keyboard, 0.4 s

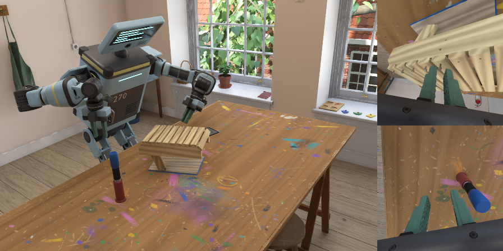R -408 589 1290, 0 100 0, 97 0 -25, 35. L -56 665 1576, -49 79 -36, 59 0 -80, 13. Base. Camera 868, -2 40 92, 100 6 0

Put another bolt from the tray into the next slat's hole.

L> d8 r26 w17 i6 e2 l9
